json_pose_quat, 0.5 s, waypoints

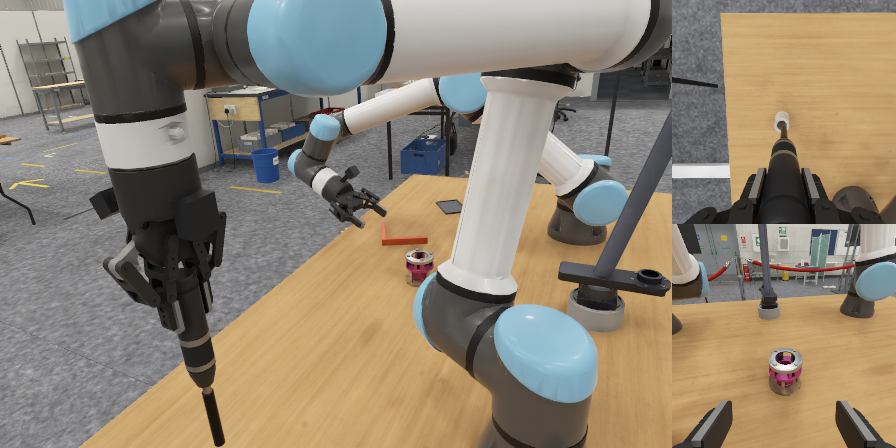R 523 -56 137, -89 21 -41, 23 97 0, 85. L 384 668 345, 1 0 -100, 0 -100 0, 31. Camera 34 938 586, 48 -79 -38, -87 -49 -8
{"right": {"position": [0.523, -0.056, 0.137], "rotation": [0.539, -0.098, -0.834, -0.064], "gripper": 0.085}, "left": {"position": [0.384, 0.668, 0.345], "rotation": [0.001, 1.000, -0.002, 0.004], "gripper": 0.031}}

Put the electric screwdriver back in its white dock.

{"right": {"rotation": [0.538, -0.097, -0.835, -0.065]}, "left": {"position": [0.384, 0.675, 0.335], "rotation": [-0.001, 1.000, 0.000, 0.005], "gripper": 0.000}}
